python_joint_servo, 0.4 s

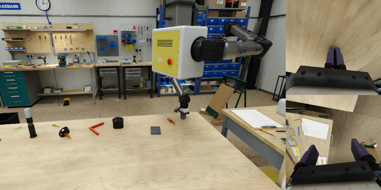R joints 88 5 -64 83 85 -115 76, 516 40 605, 0 0 -100, 0 100 0, 94. L joints 49 38 -120 98 -143 50 -92, 281 211 20, 0 0 -100, 5 100 0, 4. Torso joints 541. Base. Camera -653 -833 689, 43 85 -32, 89 -45 -1
right.servo_j([1.543, 0.089, -1.122, 1.447, 1.481, -2.010, 1.331])
right.gripper.move(0.094)
left.servo_j([0.862, 0.660, -2.102, 1.712, -2.502, 0.867, -1.602])
left.gripper.move(0.004)
torso.move(0.541)
base.move(0.000, 0.000, 0.000)

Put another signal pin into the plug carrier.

right.servo_j([1.543, 0.090, -1.121, 1.448, 1.482, -2.011, 1.332])
left.servo_j([0.950, 0.723, -2.166, 1.928, -2.419, 0.966, -1.640])
left.gripper.move(0.000)
